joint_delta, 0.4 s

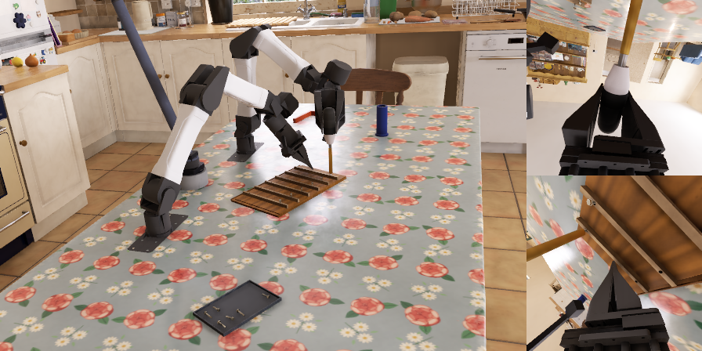R joints 67 39 81 33 113 -53, 344 126 791, 52 23 -82, -75 -34 -57, 0. L joints 9 3 126 -12 22 -25, 414 91 920, 19 -97 -17, 98 19 0, 36. Camera 767 -1321 1389, -34 86 -38, 94 34 -7

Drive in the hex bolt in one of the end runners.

L500500500500500500497
